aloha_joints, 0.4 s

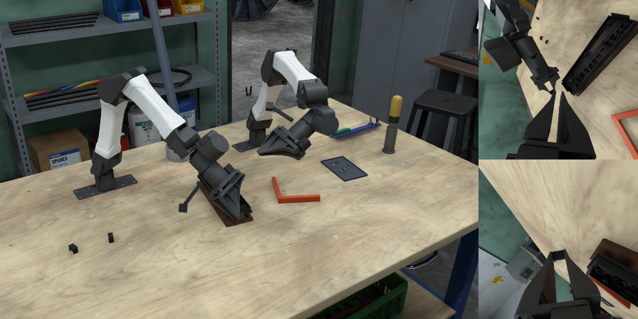R joints 29 16 114 1 86 -68, 507 -86 70, 62 43 -66, -74 3 -68, 21. L joints 13 31 70 67 35 31, 418 62 188, -6 -82 -56, -24 56 -79, 10. Camera 1456 -687 853, -74 48 -48, 54 84 0
[0.225, 0.533, 1.226, 1.168, 0.613, 0.547, 0.14, 0.503, 0.286, 1.990, 0.014, 1.495, -1.179, 0.28]

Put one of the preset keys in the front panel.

[0.209, 0.525, 1.234, 1.161, 0.570, 0.548, 0.14, 0.676, 0.246, 2.154, -0.406, 1.685, -1.109, 0.25]
